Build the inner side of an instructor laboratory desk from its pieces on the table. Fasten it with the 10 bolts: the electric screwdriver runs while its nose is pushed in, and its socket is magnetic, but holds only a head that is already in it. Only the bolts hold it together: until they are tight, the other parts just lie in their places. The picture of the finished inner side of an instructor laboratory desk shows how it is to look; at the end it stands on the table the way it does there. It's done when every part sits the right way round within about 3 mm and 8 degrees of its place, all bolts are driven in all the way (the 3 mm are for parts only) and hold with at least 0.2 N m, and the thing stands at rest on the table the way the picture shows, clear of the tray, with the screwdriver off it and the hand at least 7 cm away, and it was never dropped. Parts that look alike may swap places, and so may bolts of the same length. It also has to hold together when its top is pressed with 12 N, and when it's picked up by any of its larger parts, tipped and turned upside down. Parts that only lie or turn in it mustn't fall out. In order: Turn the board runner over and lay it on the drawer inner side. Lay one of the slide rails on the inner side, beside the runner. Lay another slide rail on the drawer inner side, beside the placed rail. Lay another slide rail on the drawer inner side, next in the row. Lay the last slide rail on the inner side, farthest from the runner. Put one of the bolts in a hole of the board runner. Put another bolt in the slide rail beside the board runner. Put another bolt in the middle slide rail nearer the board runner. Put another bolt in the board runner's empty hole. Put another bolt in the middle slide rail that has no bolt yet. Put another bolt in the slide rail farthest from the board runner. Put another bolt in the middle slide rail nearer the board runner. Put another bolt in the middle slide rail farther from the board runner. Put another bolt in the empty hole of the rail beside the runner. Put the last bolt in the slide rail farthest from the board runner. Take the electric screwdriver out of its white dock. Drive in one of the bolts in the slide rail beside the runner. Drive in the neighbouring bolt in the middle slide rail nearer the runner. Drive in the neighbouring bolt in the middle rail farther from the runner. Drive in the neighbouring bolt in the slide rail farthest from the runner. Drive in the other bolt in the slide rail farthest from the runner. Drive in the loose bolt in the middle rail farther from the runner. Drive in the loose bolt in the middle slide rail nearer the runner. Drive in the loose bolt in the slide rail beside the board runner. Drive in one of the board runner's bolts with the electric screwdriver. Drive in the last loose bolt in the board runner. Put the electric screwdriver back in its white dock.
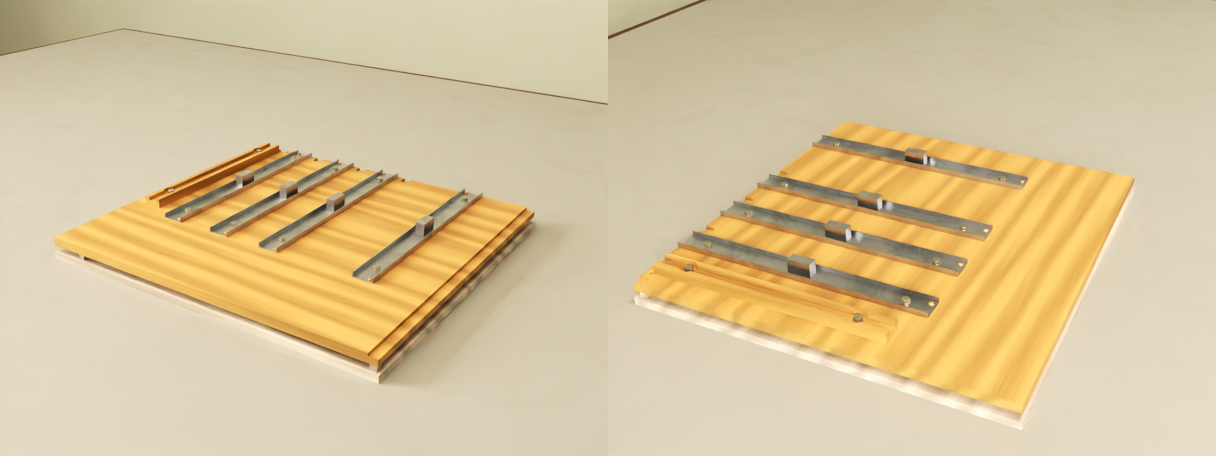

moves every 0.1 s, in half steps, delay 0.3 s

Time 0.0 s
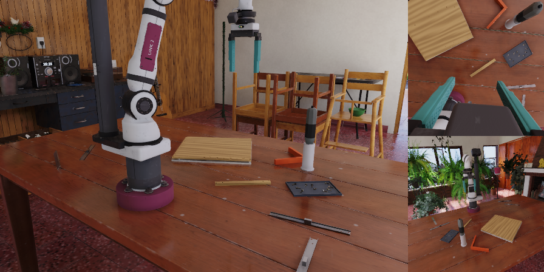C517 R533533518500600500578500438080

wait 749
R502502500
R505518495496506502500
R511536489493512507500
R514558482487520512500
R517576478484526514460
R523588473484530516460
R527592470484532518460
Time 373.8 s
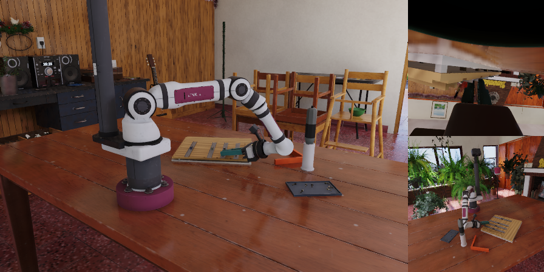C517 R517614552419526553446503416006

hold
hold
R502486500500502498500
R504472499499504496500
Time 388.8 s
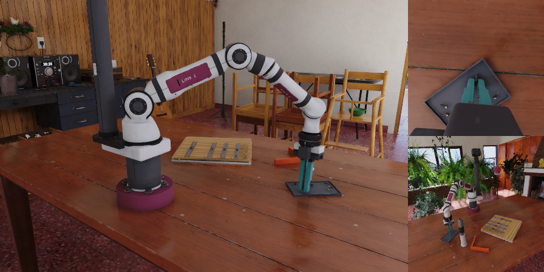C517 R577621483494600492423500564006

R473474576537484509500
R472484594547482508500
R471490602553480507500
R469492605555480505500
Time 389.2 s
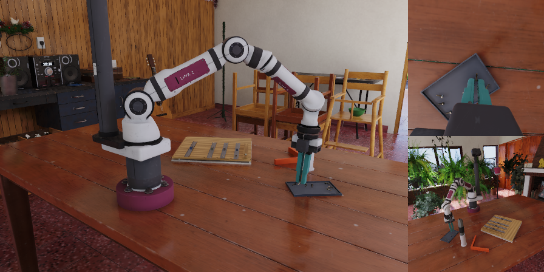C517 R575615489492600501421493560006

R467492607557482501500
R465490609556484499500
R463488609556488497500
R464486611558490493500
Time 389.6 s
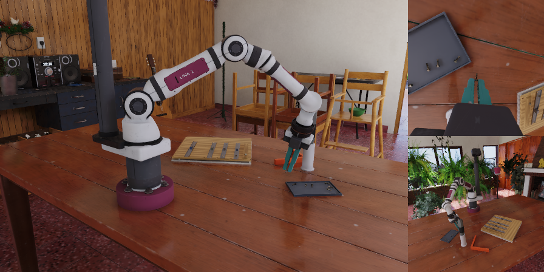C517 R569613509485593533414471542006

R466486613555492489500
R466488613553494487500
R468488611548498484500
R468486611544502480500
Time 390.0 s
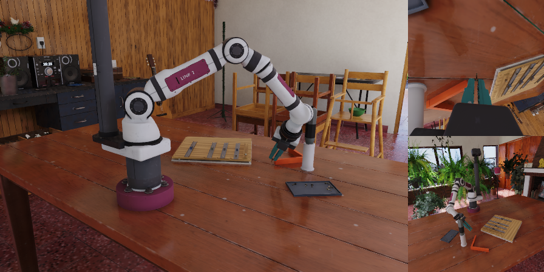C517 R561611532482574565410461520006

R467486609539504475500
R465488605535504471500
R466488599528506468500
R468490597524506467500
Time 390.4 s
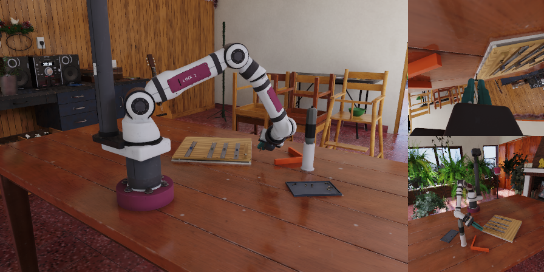C517 R554608556487550586405468505006

R474498578517506472500
R480510553510504481500
R490518530504502487500
R498524514503502494500
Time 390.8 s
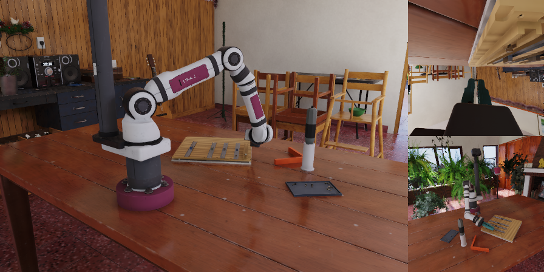C517 R547606578499533594401489503006

R501520506
hold
hold
hold
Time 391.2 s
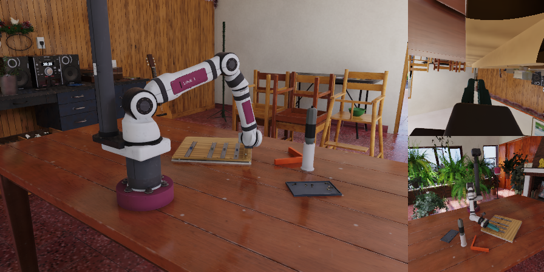C517 R544609586505528596400499505006

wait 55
R500502500
R500506500
R500508500
R500508500
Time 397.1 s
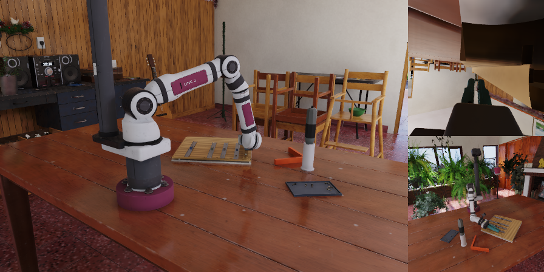C517 R544610586505528596400499505006

R500506500
hold
hold
hold
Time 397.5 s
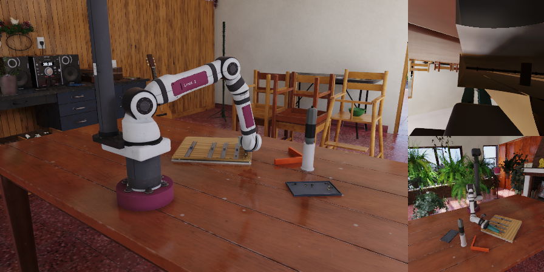C517 R544612586505527596400499505006

hold
hold
hold
hold
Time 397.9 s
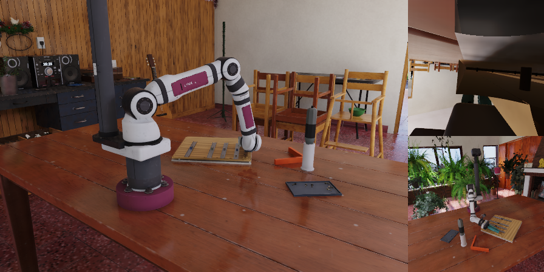C517 R544612586505528596400499505006

hold
hold
hold
hold
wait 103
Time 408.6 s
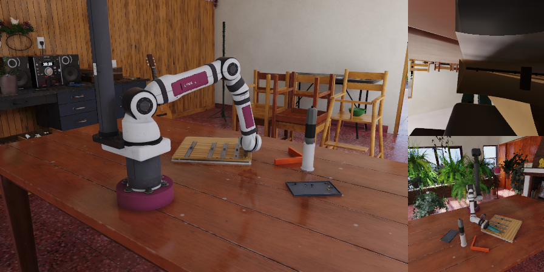C517 R544612586505528596400499505006

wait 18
R500502500
hold
R502502500
R502502500500500500514
R500502500500500500510
R500500500
hold
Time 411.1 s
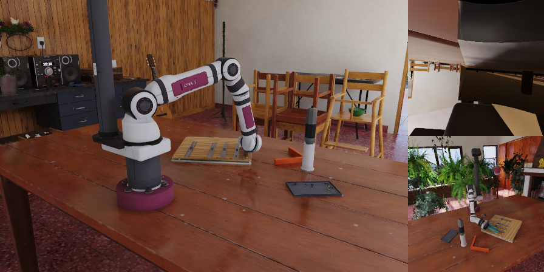C517 R545612586505528596400499505006

hold
R500490498
R501474496498500500500
R511468474488502502500
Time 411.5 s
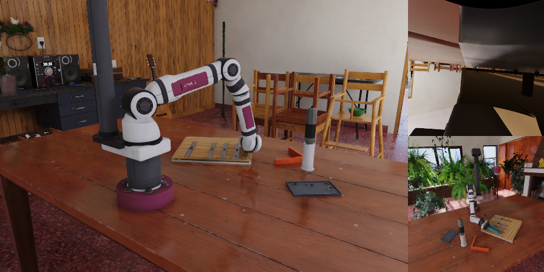C517 R545612586505528596400499505016

R524478447476506505500
R536492421467510510500
R540504404459510513500
R541508394455510514500
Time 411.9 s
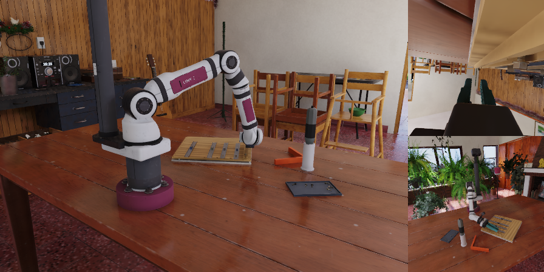C517 R546608582506533594400499507016

R543510394455510514500
R543510392456510516500
R546508387456508518500
R544506388454508518500
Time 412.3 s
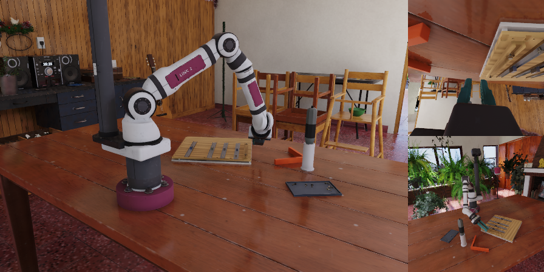C517 R554608562508559581401493515016

R542506388454508518500
R540506388456508520500
R536506387456506522500
R534508387456506522500
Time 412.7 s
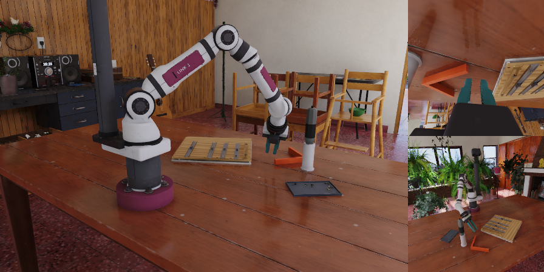C517 R563609539503581558404487524016

R536508387456506522500
R544506398456506516500
R553502411454508506500
R562502434457510495500
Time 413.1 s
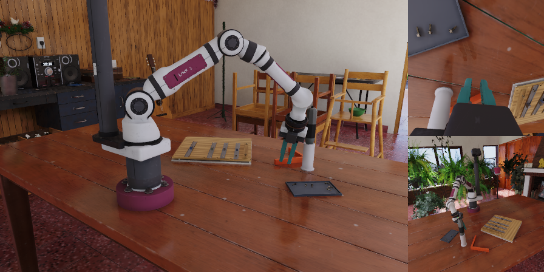C517 R571610515491594532408480533016

R565504454458510487500
R551512471466508486500
R530520486481504490500
R514518496491502495500
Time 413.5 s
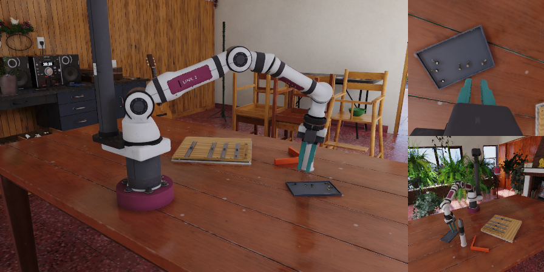C517 R583611498490599503411489544016

hold
hold
hold
hold
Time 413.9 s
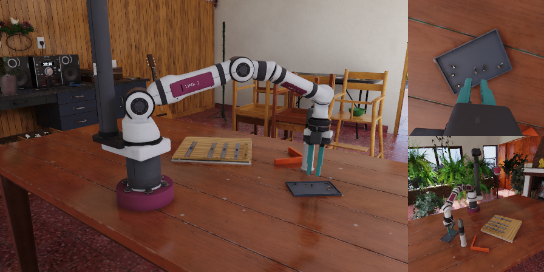C517 R588614496495599491412500548016

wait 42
R500502498500500500494
R497516494
R497530490500498500500
R497534490
R497530494
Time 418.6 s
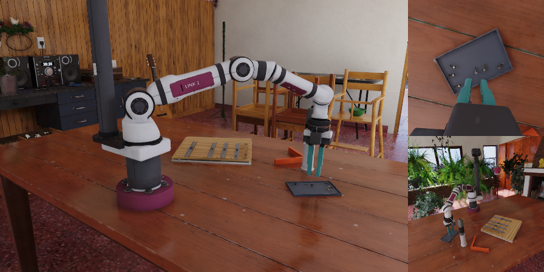C517 R588614496495599491412500547016

R500520498
R500510500
hold
hold
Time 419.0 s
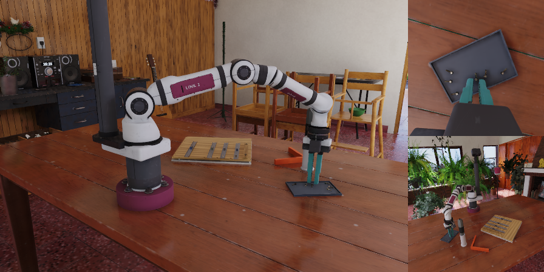C517 R587620494495599491412500547010

R500502500500500500490
hold
hold
hold
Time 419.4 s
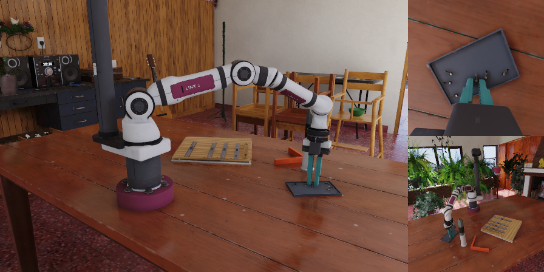C517 R587621494495599491412500547010

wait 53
R498498500
R496484502502498500500
R493468505504496501500
R476462515513492506500
R455462526523486509500
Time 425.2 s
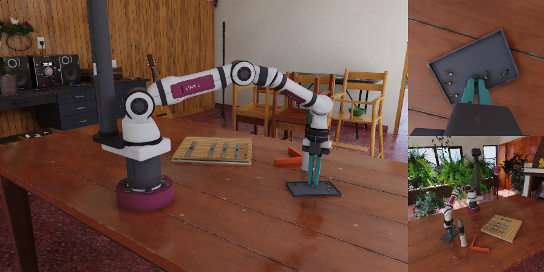C517 R587621494495599491412500547006

R439470540534482510500
R426478552539482509500
R419488561543484505500
R414494567544488496500
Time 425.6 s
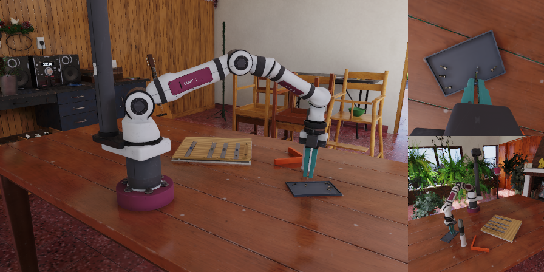C517 R582614497493600500409494541006

R410496570543492493500
R412496566543494493500
R415494565545492492500
R418492567545492492500
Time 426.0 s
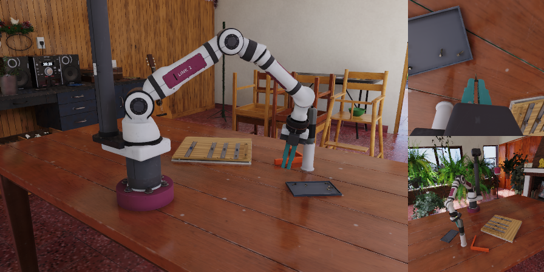C517 R566611509491596527405483526006

R414492567546492494500
R408492568546492496500
R404490571546492496500
R404488573546492496500
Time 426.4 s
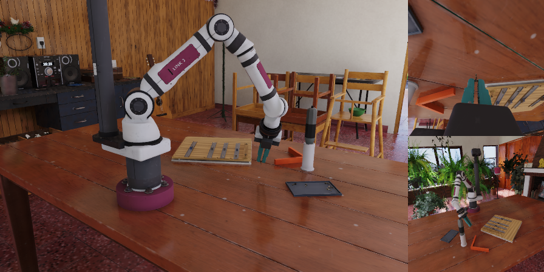C517 R548610523495583555403484516006

R406488570546492498500
R410488568546492498500
R413492559544494498500
R422498550540494501500
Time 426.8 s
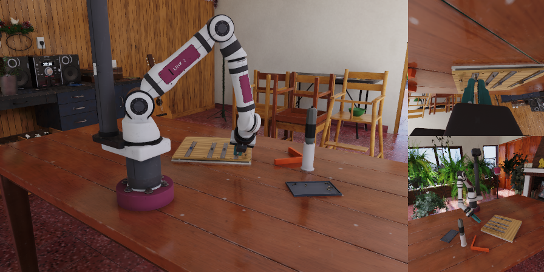C517 R528608538494562578401484506006

R444506535531496502500
R467514522518496502500
R483520510
R492524503504498499500
